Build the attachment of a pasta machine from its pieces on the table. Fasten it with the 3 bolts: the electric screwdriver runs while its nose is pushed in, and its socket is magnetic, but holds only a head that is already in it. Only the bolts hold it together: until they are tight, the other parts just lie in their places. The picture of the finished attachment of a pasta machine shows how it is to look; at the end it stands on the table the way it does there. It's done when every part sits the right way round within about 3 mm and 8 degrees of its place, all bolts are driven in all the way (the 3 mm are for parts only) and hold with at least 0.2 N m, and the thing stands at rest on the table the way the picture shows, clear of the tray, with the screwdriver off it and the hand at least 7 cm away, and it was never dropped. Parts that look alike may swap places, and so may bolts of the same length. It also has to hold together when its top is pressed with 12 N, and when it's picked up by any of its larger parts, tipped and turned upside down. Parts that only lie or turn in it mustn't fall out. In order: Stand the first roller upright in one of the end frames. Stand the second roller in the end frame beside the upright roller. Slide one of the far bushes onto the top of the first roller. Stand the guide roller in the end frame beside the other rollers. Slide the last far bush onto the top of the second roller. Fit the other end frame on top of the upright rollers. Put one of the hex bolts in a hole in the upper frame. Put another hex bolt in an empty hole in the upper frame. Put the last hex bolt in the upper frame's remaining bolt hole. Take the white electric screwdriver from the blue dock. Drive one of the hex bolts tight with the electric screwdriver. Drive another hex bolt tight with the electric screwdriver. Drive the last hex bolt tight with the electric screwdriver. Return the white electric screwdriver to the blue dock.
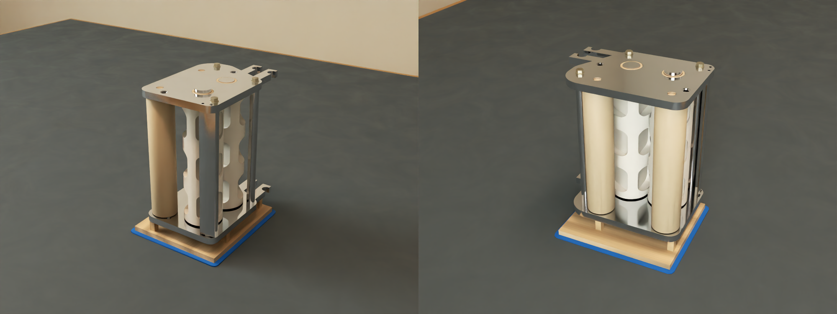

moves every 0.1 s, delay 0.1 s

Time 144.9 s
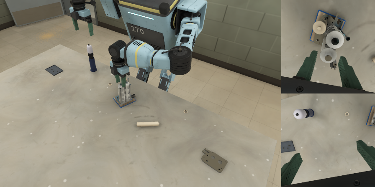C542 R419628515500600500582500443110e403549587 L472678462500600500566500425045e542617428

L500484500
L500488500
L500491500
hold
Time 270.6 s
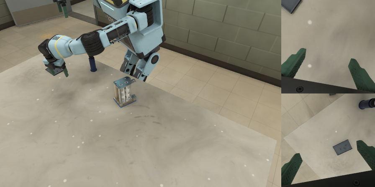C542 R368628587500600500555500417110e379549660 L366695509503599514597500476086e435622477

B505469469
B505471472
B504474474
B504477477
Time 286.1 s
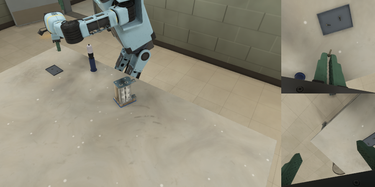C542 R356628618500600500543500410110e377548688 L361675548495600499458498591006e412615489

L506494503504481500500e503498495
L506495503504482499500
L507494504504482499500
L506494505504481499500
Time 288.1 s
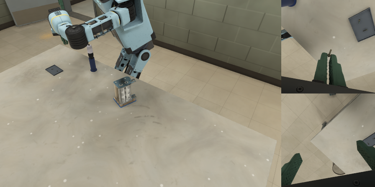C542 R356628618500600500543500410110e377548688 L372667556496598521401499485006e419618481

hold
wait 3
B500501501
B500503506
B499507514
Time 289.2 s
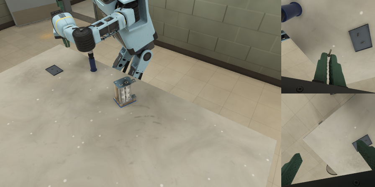C542 R358628605500600500550500413110e375548679 L379667544494598520403499476006e430618475

B496529553
B495531558
B495533563
B495535565
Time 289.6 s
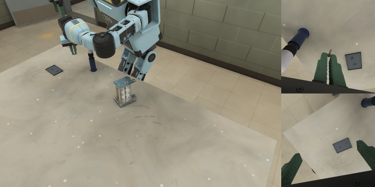C542 R366628577500600500563500423110e371548654 L397667520491598519408499461006e457618461

B494537567
B494538568
B494537568
B494536567
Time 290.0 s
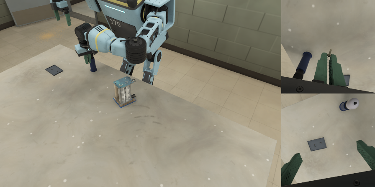C542 R386628541500600500579500439110e373548613 L429667493487598517419499441006e505618448

B494534564
B495533561
B496530556
B496527550
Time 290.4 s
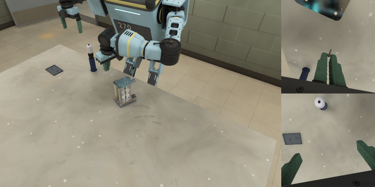C542 R404628519500600500588500453110e379548591 L455667478484598514430499428006e533618447

B497523542
B498519535
B498515527
L499500500 B498510519
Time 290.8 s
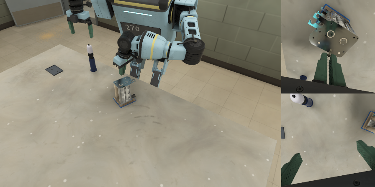C542 R421628503500600500594500465110e388548569 L477667470483598512440499420006e562618449

B499505510
hold
hold
hold
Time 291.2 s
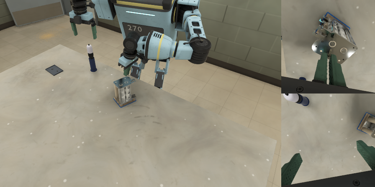C542 R423628502500600500594500467110e389548566 L479667469483598512441499419006e565618450

hold
hold
hold
hold
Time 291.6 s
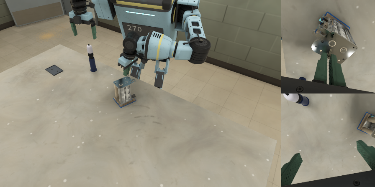C542 R424628502500600500594500467110e389548567 L479667469483598512441499419006e565618450

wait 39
L500499500502500502500
L500498500504500505500
L501497499506500508500
L501495499507500511500
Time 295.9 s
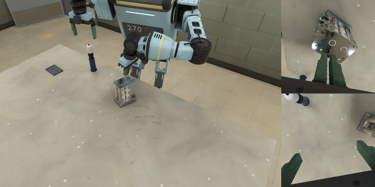C542 R424628502500600500594500467110e389548566 L479666469479597514442500419006e567619450

L501495499509499513500
L500494500511499514500
L501495499511500515500
L502495498511500515500
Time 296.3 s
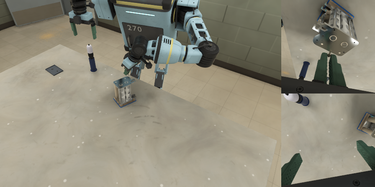C542 R424628502500600500594500467110e389548566 L480664469462589526442500418006e577625452

L502496498511499515500
L502497498511499515500
L503498498511500515500
L503498498511500514500
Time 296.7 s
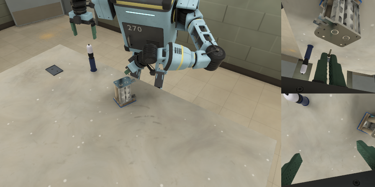C542 R424628502500600500594500467110e389548567 L481662468444573539443500418006e588632456

L503499497511500514500
L503500497511499515500
L503501497511499515500
L503502497511500515500
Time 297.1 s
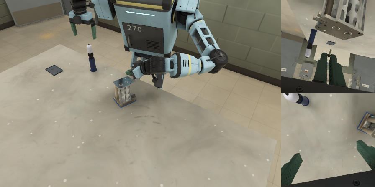C542 R424628502500600500594500467110e389548566 L482662466428549550444501417006e595643463

L504502497511500514500
L504503497511500514500
L505503497511500515500
L505505497512500515500
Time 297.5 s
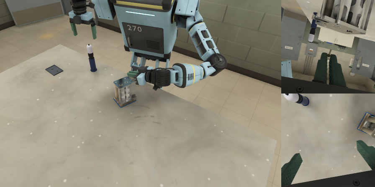C542 R424628502500600500594500467110e389548567 L484663465420524556443502418006e597653470

L505506497511500515500
L504508497511500514500
L503510497511500514500
L502511498510500513500
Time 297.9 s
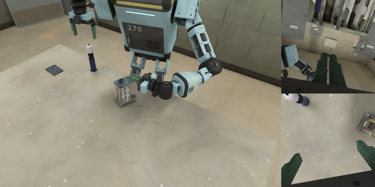C542 R424628502500600500594500467110e389548567 L486665463418500557443503418006e595661475

L500512500508500510500
L498512502505500507500
L496510503503500504500
L496507503
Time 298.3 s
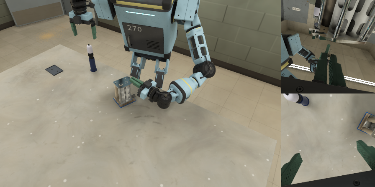C542 R424628502500600500594500467110e389548566 L486670463420481556442504419006e589668480

L496505502
L497503501500500500500
hold
L500501500
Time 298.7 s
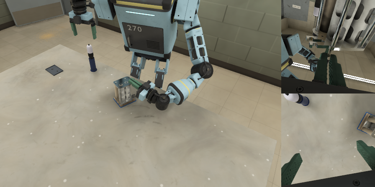C542 R424628502500600500594500467110e389548566 L485672464420479556442504419006e587669481

hold
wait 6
L500501500
L500503501
L500505501
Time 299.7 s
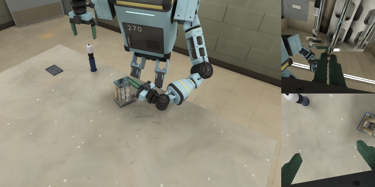C542 R424628502500600500594500467110e389548566 L485673464420479556442504419006e587670481

L501505501
L500500500
hold
hold
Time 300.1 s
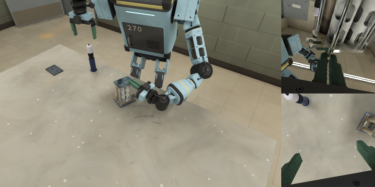C542 R424628502500600500594500467110e389548566 L485673464420478556442504419006e587670481

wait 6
L500501499
hold
hold
L501501501
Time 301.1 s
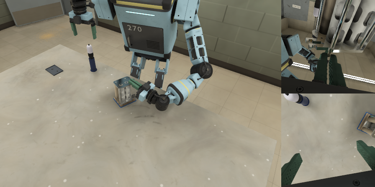C542 R424628502500600500594500467110e389548566 L485673464420478556442504419006e587670481

hold
hold
L500501502
hold
hold
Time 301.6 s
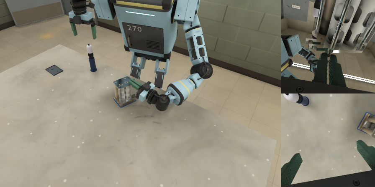C542 R424628502500600500594500467110e389548566 L485674464420479556442504418006e587670481

L500501501
L499502501
hold
L500501501
hold
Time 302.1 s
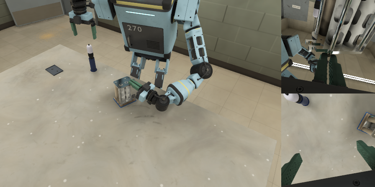C542 R424628502500600500594500467110e389548566 L485674464420479556442504418006e587670481

L500501501
L500501501
L500501501
L500501501
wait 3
Le503494494
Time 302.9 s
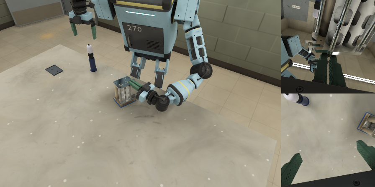C542 R424628502500600500594500467110e389548566 L485675464420479556442504418006e587670482

hold
hold
L500501501
L500502500
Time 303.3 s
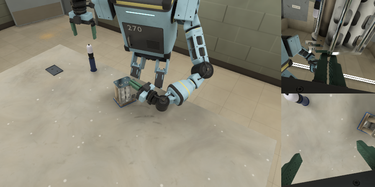C542 R424628502500600500594500467110e389548566 L485675464420479556442504418006e587669480

L500503500
L500504500
L500500500500500500500
hold
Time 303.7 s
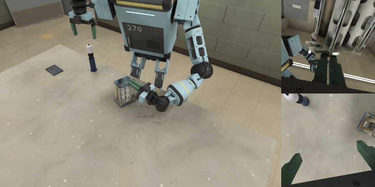C542 R424628502500600500594500467110e389548566 L485675464420478556442503419006e587669480

hold
hold
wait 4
L500500501500500500514
L500500501500500500506
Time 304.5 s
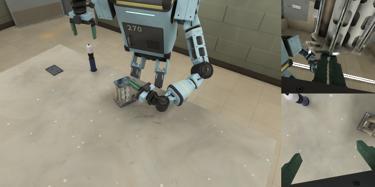C542 R424628502500600500594500467110e389548566 L485675464420478556442504419007e587669480

hold
hold
L500500499
L501499498
